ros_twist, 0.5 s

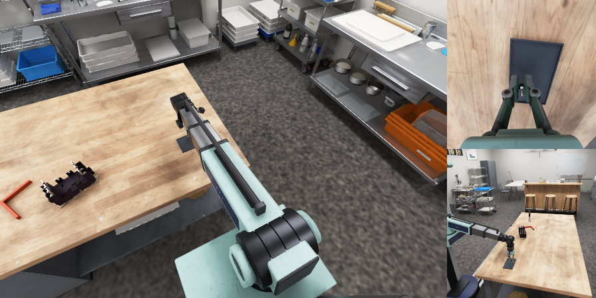R 730 -17 40, 1 -8 -100, -98 -17 0, 10. Base. Camera 20 138 899, 52 -25 -82, -44 -90 0

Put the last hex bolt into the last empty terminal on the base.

twist: {linear: {x: 0.004, y: 0.125, z: 0.030}, angular: {x: 0.10, y: 0.00, z: -0.71}}
gripper: {position: 0.000}
cmd_vel: {linear: {x: 0.000, y: 0.000}, angular: {z: 0.000}}
